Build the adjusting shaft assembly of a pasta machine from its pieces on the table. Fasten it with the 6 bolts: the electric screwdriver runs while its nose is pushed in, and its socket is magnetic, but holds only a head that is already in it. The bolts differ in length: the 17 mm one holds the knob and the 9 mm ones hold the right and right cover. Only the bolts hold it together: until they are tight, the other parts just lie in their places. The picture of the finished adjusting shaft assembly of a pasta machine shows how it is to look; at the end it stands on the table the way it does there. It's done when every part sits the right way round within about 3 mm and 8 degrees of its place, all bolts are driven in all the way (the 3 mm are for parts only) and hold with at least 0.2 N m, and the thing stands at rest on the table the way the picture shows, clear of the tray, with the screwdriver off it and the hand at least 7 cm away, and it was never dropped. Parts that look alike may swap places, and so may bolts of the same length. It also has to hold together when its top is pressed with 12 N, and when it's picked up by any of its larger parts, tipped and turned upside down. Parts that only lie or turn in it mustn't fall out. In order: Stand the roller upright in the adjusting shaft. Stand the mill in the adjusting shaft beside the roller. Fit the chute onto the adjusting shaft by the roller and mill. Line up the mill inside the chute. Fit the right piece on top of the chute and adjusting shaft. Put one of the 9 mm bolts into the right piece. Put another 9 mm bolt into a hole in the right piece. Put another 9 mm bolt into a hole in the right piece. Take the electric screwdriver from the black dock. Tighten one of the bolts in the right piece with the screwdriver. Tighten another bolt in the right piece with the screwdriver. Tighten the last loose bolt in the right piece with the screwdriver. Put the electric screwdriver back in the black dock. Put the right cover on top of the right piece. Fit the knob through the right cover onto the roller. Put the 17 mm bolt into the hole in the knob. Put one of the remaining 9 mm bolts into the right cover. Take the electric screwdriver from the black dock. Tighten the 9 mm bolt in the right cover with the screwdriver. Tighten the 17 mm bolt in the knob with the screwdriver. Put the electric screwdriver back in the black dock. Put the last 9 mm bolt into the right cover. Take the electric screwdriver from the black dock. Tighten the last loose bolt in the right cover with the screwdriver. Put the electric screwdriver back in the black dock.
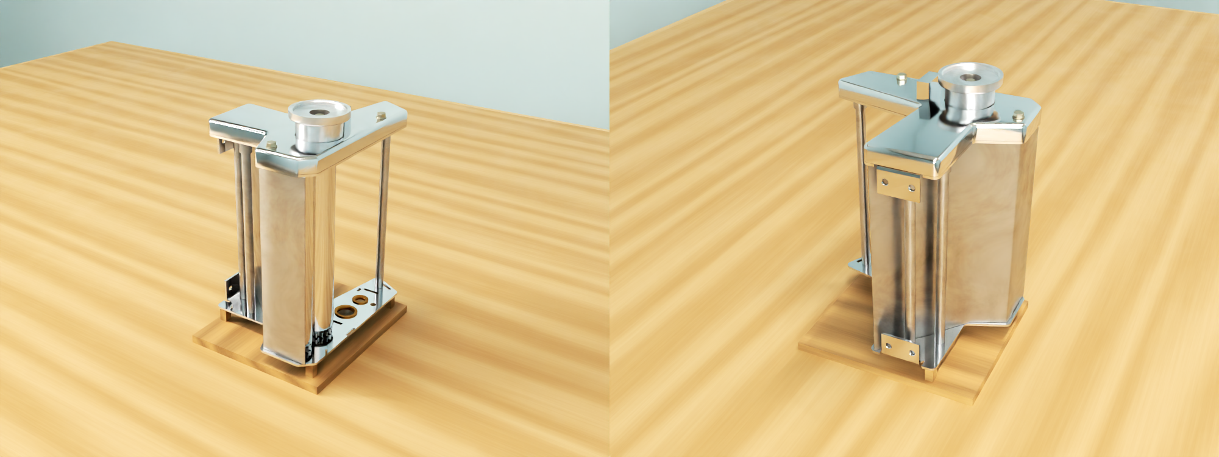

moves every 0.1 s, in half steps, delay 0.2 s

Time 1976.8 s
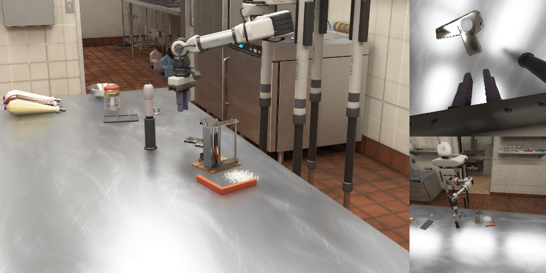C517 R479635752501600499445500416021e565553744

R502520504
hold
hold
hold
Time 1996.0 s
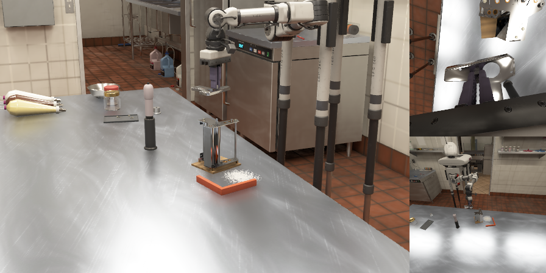C517 R509603711500600500434500425007e594543740

R523502395498510498500
R525502399498508498500
R521514409498508500500
R517528419498506500500
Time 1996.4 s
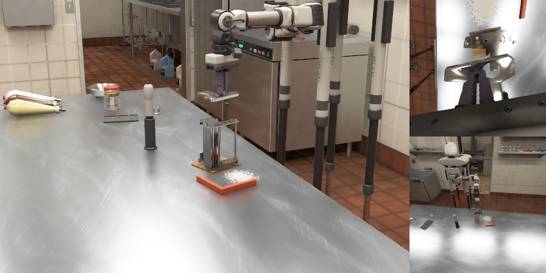C517 R514603689500600501428501431007e589547738

R512538444498504500500
R507540472
R502526490498502500500
R500510498
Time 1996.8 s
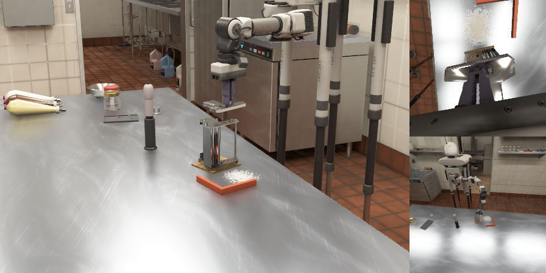C517 R518608672500600501425501434007e581552736

hold
hold
hold
hold
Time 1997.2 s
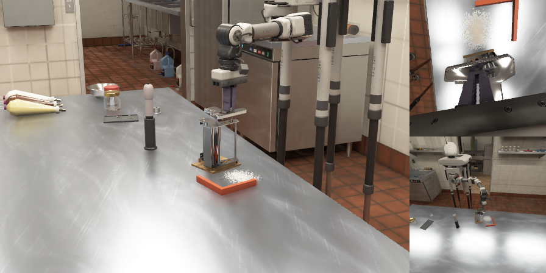C517 R518612671500600500424500435007e581554736

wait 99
R496502504
R488506514
R483512525
R477516529502500500500
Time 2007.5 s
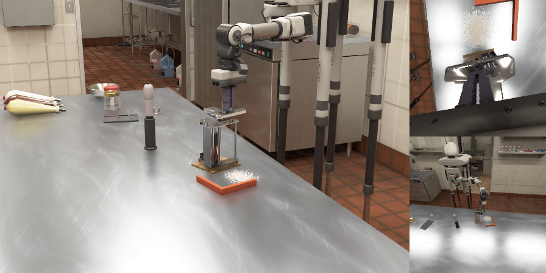C517 R517612672500600500424500435007e581554736

R479520527
R485524519
R494524510500502502500
R498514504
